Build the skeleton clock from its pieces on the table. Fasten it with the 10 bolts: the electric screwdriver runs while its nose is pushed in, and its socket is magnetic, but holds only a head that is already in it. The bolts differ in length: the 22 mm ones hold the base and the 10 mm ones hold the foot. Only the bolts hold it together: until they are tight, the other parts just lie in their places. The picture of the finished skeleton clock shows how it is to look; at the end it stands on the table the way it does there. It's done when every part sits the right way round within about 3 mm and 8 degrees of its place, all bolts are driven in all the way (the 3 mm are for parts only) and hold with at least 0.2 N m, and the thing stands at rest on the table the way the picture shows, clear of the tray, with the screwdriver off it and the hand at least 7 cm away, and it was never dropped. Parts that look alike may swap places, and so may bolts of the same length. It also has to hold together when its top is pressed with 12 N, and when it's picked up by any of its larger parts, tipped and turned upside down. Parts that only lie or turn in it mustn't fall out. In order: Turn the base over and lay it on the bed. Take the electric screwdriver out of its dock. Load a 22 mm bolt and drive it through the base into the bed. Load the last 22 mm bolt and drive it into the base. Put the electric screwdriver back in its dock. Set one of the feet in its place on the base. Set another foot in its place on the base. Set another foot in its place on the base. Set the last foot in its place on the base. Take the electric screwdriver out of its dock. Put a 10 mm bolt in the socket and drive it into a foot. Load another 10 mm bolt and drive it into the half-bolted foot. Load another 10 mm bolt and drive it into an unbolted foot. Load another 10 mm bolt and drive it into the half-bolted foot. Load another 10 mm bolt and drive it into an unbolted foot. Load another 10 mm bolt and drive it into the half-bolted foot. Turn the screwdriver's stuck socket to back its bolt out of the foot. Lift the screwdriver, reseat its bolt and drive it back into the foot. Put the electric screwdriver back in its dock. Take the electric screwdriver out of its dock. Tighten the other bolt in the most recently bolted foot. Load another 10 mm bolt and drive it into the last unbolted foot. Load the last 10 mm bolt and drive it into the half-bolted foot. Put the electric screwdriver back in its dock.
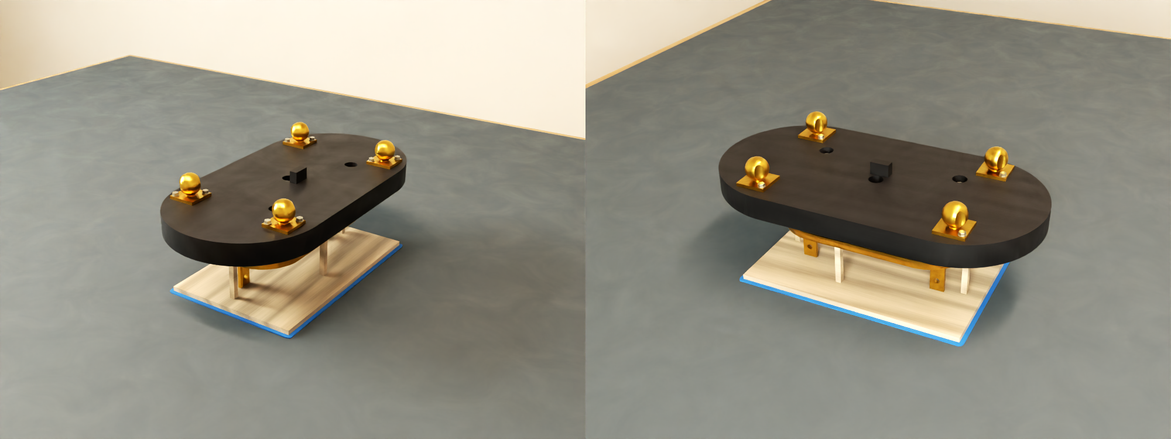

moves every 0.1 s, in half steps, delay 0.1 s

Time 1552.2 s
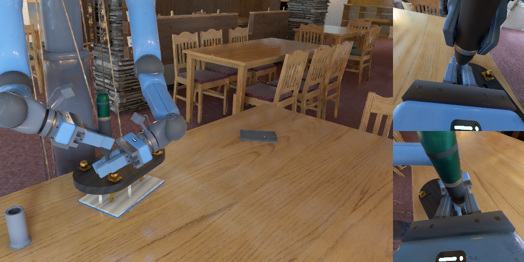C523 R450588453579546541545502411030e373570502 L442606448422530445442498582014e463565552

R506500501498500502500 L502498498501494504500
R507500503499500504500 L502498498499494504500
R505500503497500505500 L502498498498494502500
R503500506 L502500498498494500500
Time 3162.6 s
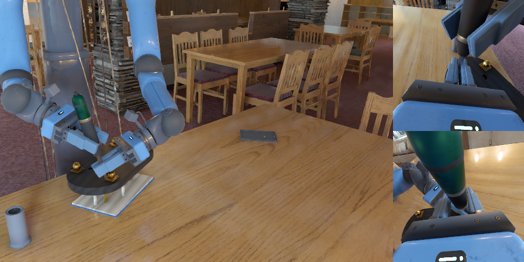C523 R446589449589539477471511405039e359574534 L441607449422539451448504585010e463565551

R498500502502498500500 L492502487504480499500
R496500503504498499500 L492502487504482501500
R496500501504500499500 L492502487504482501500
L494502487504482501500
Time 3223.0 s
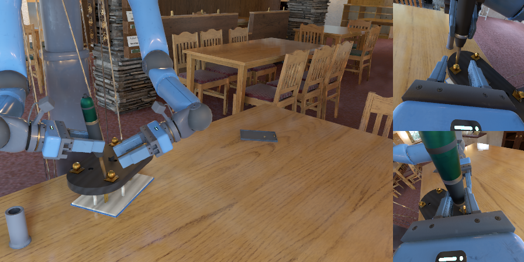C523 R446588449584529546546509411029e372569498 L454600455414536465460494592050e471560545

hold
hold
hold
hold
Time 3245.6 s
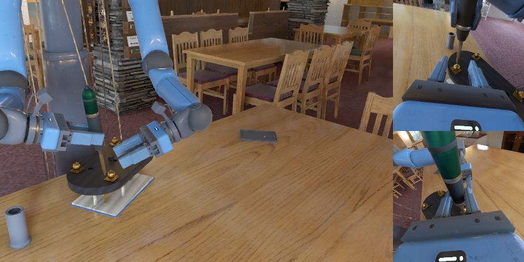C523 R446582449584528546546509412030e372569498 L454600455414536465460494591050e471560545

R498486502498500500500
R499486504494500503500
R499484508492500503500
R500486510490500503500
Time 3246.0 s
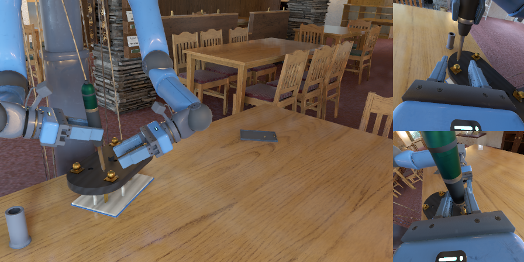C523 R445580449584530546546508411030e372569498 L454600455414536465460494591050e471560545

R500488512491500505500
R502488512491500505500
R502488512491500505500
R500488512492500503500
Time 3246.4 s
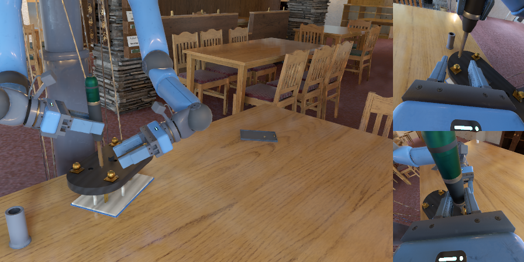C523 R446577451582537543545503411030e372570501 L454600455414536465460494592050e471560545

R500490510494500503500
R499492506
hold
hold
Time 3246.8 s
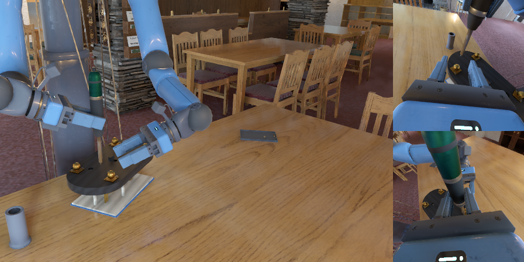C523 R446575453581541541545501411030e372570502 L454600455414536465460494591050e471560545

hold
hold
R500498500498500500500
hold
hold
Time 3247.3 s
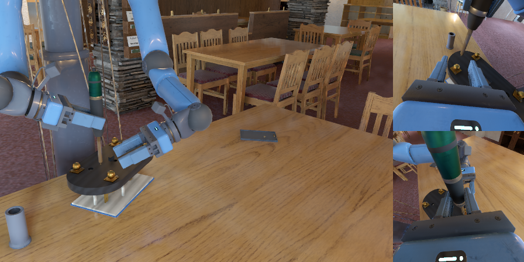C523 R446575453581541541545500411030e372570502 L454600455414536465460494591050e471560545

hold
hold
hold
hold
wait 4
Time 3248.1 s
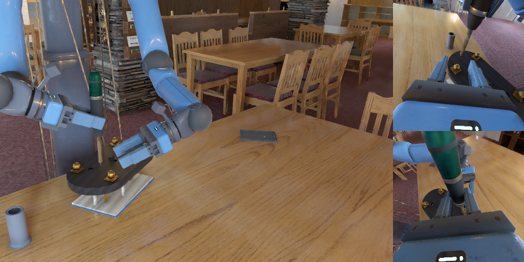C523 R446575453581541541545500411030e372570502 L454600455414536465460494591050e471560545

hold
hold
hold
hold
hold
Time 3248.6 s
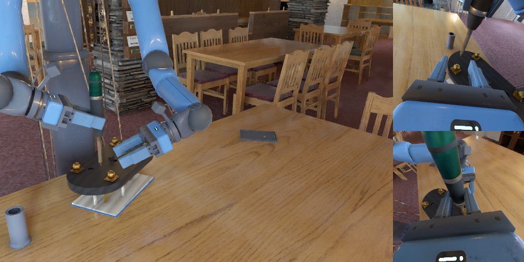C523 R446575453581541541545500411030e372570502 L454600455414536465460494591050e471560545

hold
hold
hold
hold
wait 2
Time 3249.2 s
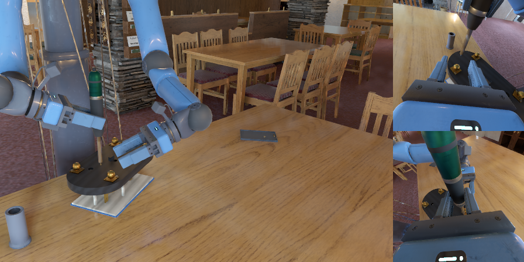C523 R446575453581541541545500411030e372570502 L454600455414536465460494591050e471560545

hold
hold
hold
hold
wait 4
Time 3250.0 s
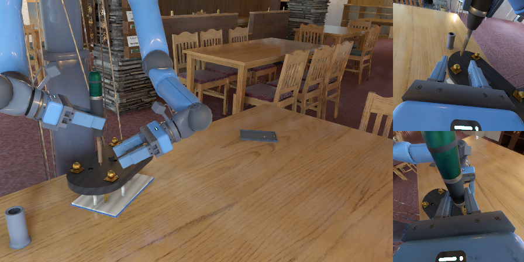C523 R446575453581541541545500411030e372570502 L454600455414536465460494591050e471560545

hold
hold
hold
hold
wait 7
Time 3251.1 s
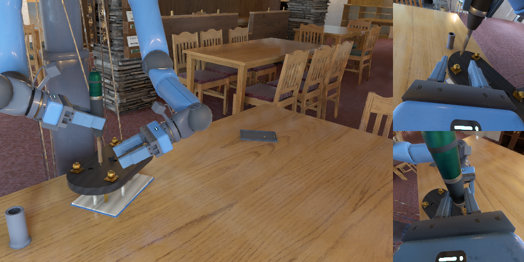C523 R446575453581541541545500411030e372570502 L454600455414536465460494591050e471560545

hold
hold
hold
hold
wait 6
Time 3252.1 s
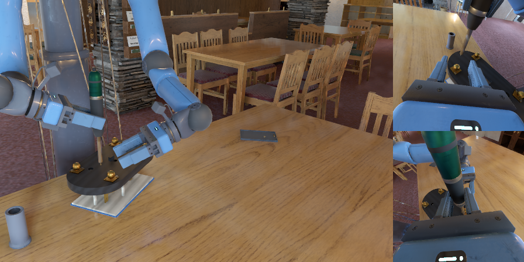C523 R446575453581541541545500411030e372570502 L454600455414536465460494591050e471560545

hold
hold
hold
hold
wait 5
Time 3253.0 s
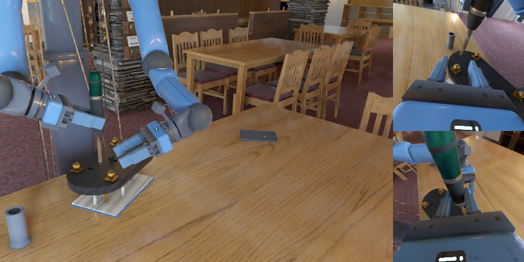C523 R446575453581541541545500411030e372570502 L454600455414536465460494591050e471560545

hold
hold
hold
hold
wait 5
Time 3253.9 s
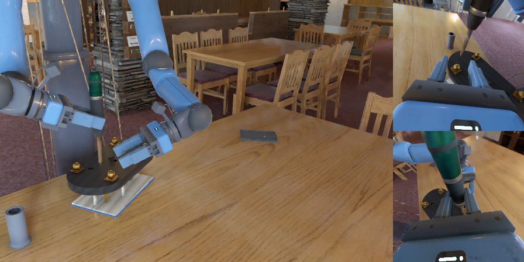C523 R446575453581541541545500411030e372570502 L454600455414536465460494591050e471560545

hold
hold
hold
hold
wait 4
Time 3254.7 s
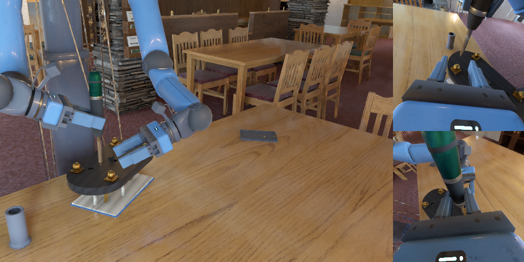C523 R446575453581541541545500411030e372570502 L454600455414536465460494591050e471560545

hold
hold
hold
hold
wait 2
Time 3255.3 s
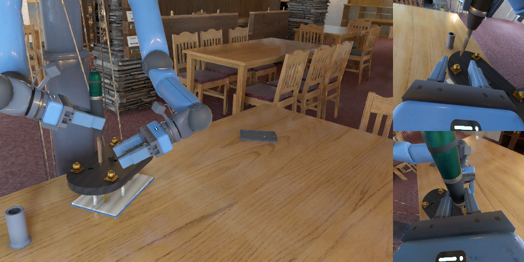C523 R446575453581541541545500411030e372570502 L454600455414536465460494591050e471560545

hold
hold
hold
hold
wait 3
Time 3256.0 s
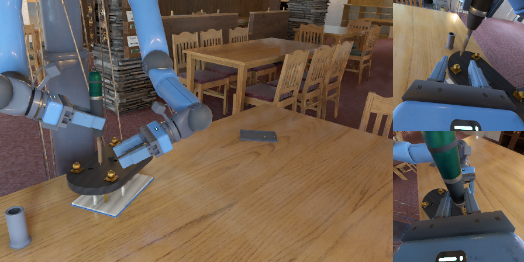C523 R446575453581541541545500411030e372570502 L454600455414536465460494591050e471560545

hold
hold
hold
hold
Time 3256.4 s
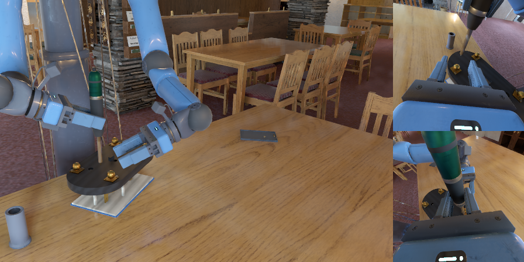C523 R446575453581541541545500411030e372570502 L454600455414536465460494591050e471560545

hold
hold
hold
hold
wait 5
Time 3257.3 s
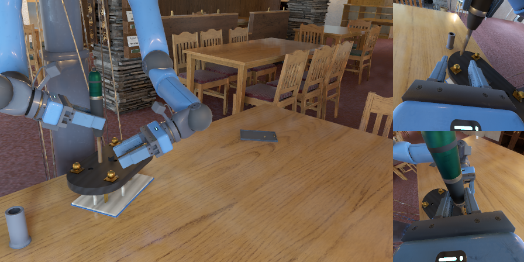C523 R446575453581541541545500411030e372570502 L454600455414536465460494591050e471560545

hold
hold
hold
hold
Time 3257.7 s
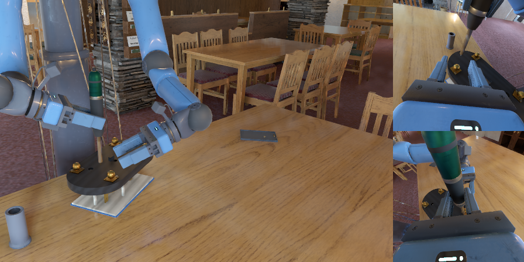C523 R446575453581541541545500411030e372570502 L454600455414536465460494591050e471560545

hold
hold
hold
hold
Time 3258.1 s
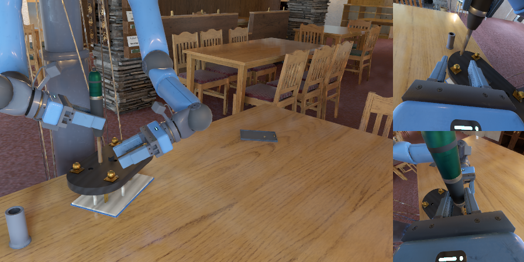C523 R446575453581541541545500411030e372570502 L454600455414536465460494591050e471560545

hold
hold
hold
hold
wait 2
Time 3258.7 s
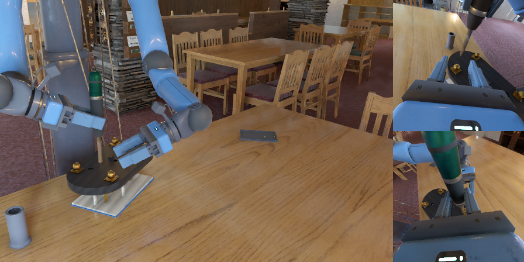C523 R446575453581541541545500411030e372570502 L454600455414536465460494591050e471560545

hold
hold
hold
hold
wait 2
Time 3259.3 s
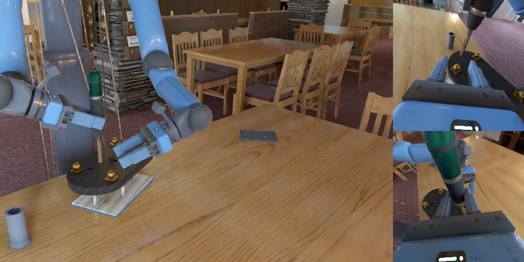C523 R446575453581541541545500411030e372570502 L454600455414536465460494591050e471560545

hold
hold
hold
hold
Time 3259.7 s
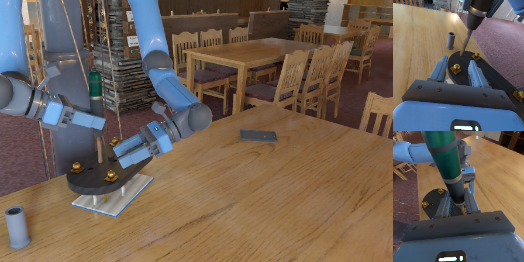C523 R446575453581541541545500411030e372570502 L454600455414536465460494591050e471560545

hold
hold
hold
hold
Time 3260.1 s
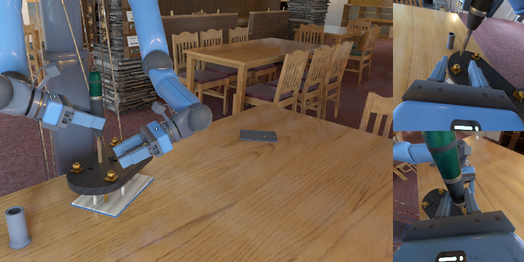C523 R446575453581541541545500411030e372570502 L454600455414536465460494591050e471560545

hold
hold
hold
hold
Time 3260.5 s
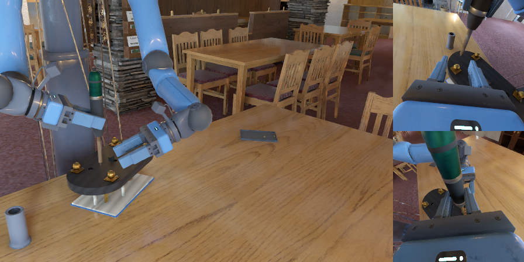C523 R446575453581541541545500411030e372570502 L454600455414536465460494591050e471560545

hold
hold
hold
hold
hold
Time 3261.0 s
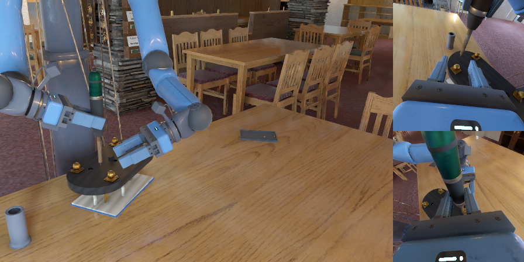C523 R446575453581541541545500411030e372570502 L454600455414536465460494591050e471560545

hold
hold
hold
hold
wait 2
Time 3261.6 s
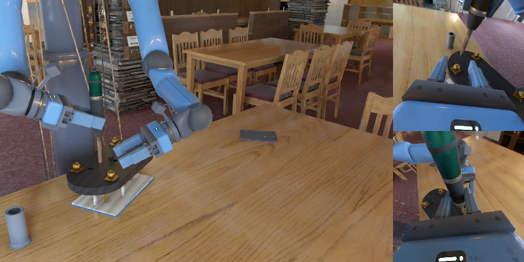C523 R446575453581541541545500411030e372570502 L454600455414536465460494591050e471560545

hold
L505494503
L514482510500498500500
L523478521498492500493
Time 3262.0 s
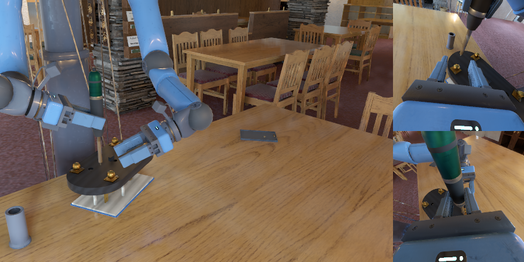C523 R446575453581541541545500411030e372570502 L455599455414536465460494591050e472560546

L530490536496480503500
L526506553494470503486
L520512566492464503500
R500494510500502500500 L511512573489464506479
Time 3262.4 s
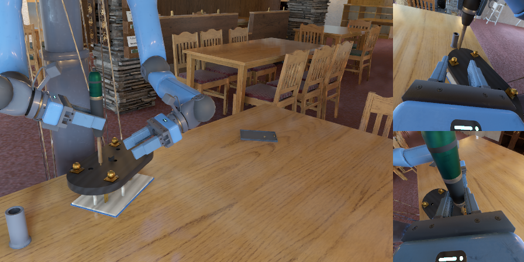C523 R446575453581541541545500411030e372570502 L461598464421534449445496583041e468567559

R502490526500506500500 L501510573487468508500
R506486540500512500500 L492504568487472508490
R510484551500516498500 L480496568485478510500
R513482557502518498500 L470490555484484513496
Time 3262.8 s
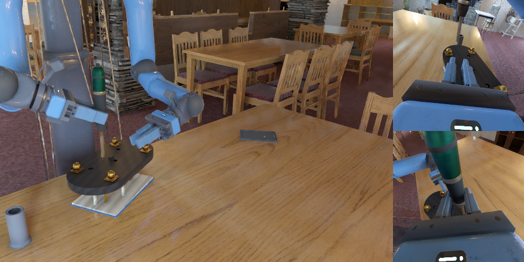C523 R447573459584542535539500408030e370572508 L461600479433525430427499569017e456574583

R513482557502518498500 L464490528487492510500
R512482553500518498500 L464492501493498507500
R514484552500516500500 L471496484497500505500
R512484551502516500500 L481500483
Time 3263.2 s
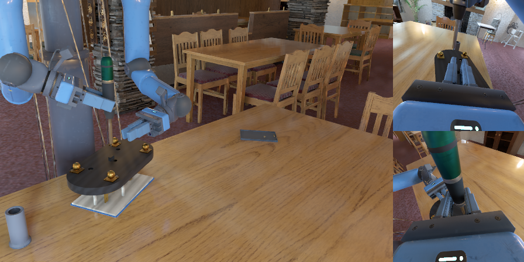C523 R450570472588541523526500403030e365574523 L453598484436515424423499564013e448574594

R509486543502514498500 L492500489
R503488530500510498500
R500494516 L500498502
hold
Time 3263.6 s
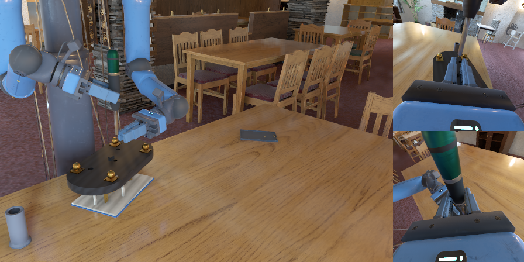C523 R451567480590541515517500401030e359574533 L452598482436514424423499564013e449574593

hold
R500498498
hold
hold
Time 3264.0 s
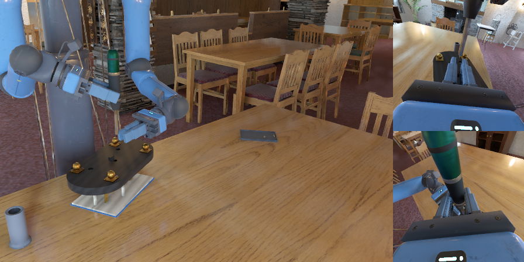C523 R451568480590541515517500401030e359574533 L452598482436514424423499564013e449574593

hold
hold
hold
hold
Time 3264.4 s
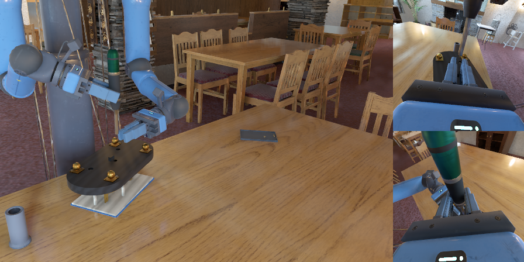C523 R451568480590541515517500401030e359574533 L452598482436514424423499564013e449574593

hold
hold
hold
hold
hold
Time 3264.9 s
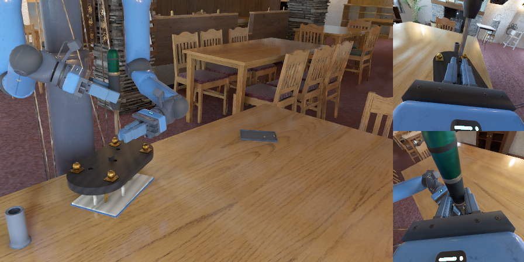C523 R451568480590541515517500401030e359574533 L452598482436514424423499564013e449574593

hold
hold
hold
hold
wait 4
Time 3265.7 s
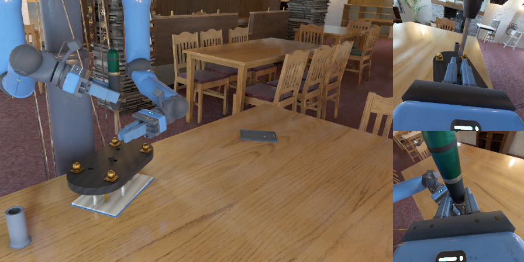C523 R451568480590541515517500401030e359574533 L452598482436514424423499564013e449574593

hold
hold
hold
hold
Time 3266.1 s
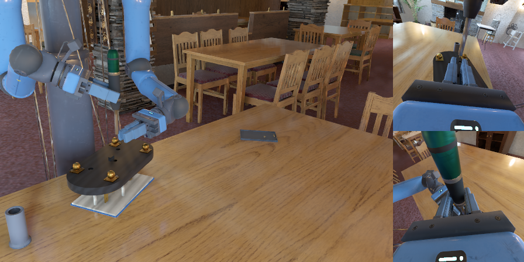C523 R451568480590541515517500401030e359574533 L452598482436514424423499564013e449574593

hold
hold
hold
hold
hold
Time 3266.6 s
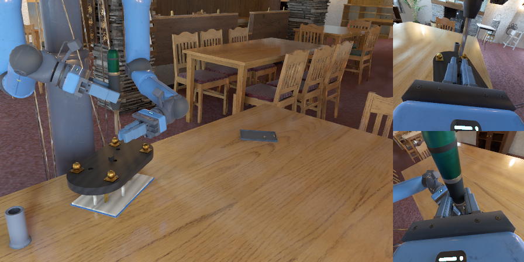C523 R451568480590541515517500401030e359574533 L452598482436514424423499564013e449574593

hold
hold
hold
hold
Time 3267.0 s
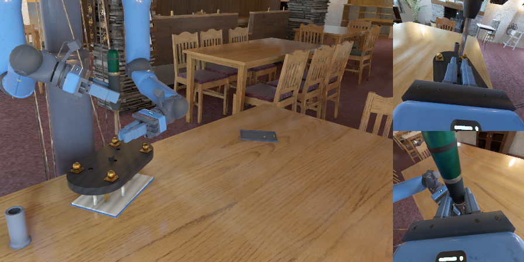C523 R451568480590541515517500401030e359574533 L452598482436514424423499564013e449574593

hold
hold
hold
hold
hold
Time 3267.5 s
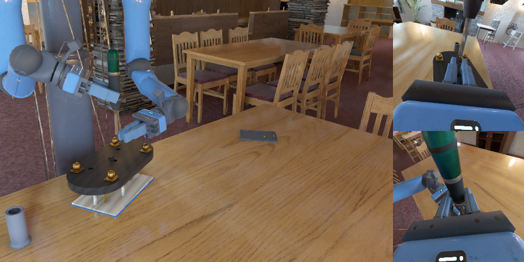C523 R451568480590541515517500401030e359574533 L452598482436514424423499564013e449574593

hold
hold
hold
hold
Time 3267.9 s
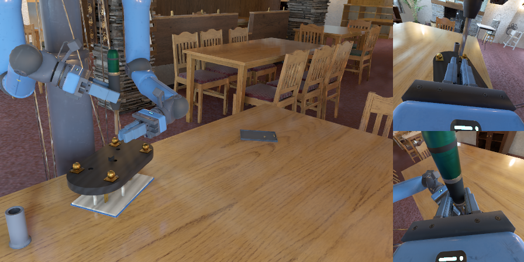C523 R451568480590541515517500401030e359574533 L452598482436514424423499564013e449574593

hold
hold
hold
hold
